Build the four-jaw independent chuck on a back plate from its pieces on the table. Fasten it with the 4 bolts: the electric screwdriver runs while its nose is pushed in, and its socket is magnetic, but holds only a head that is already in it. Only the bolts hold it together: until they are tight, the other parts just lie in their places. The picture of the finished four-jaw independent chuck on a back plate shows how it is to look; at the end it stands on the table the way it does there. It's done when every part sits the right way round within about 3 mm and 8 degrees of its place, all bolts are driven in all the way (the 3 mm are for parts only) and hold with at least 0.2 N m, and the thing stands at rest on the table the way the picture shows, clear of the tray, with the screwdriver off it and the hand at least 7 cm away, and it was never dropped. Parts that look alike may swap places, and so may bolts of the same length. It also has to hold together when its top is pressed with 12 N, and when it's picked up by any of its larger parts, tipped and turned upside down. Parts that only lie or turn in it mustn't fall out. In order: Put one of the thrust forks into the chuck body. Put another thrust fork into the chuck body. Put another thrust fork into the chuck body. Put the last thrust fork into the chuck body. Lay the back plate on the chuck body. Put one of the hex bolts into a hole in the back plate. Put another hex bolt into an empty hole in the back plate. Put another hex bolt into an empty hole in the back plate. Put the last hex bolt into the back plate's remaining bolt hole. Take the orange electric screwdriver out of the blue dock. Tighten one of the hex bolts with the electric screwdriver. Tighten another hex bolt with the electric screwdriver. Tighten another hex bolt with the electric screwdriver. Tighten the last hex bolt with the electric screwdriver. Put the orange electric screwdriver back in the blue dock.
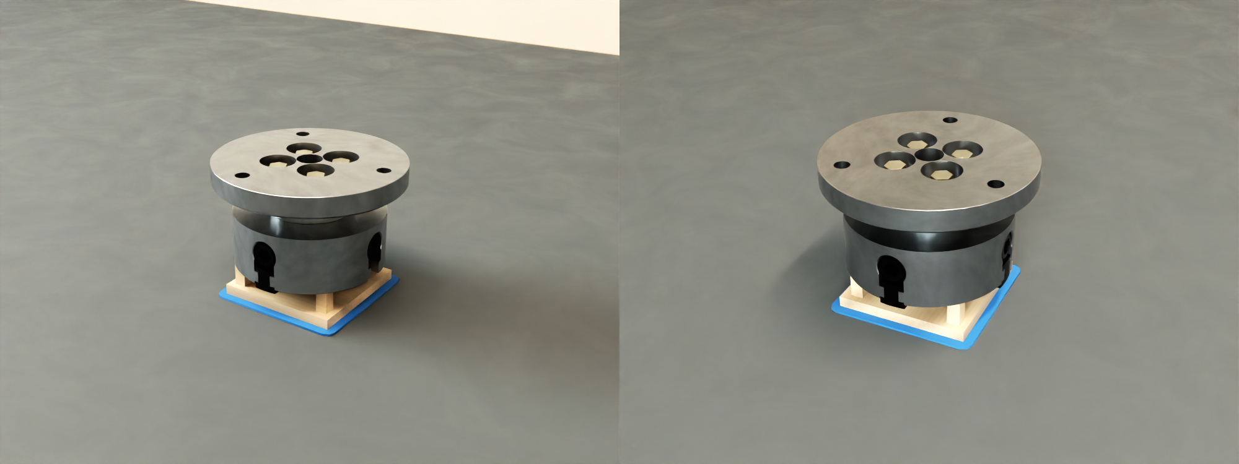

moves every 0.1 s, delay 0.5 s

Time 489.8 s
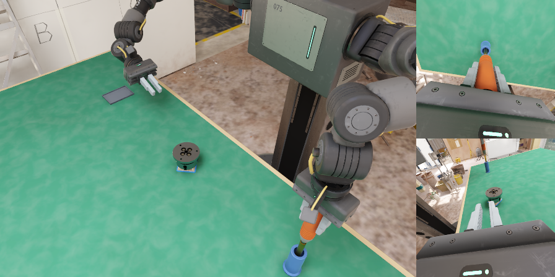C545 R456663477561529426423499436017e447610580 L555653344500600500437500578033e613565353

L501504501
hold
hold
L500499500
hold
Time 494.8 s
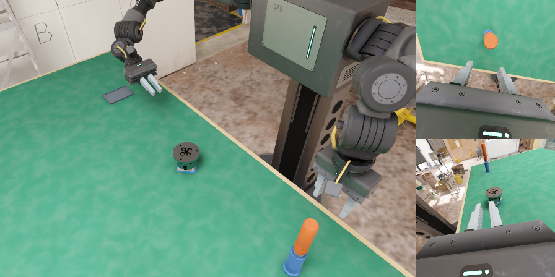C545 R455663477561529426423499436017e447610580 L565644351500600500437500578056e624563354

done
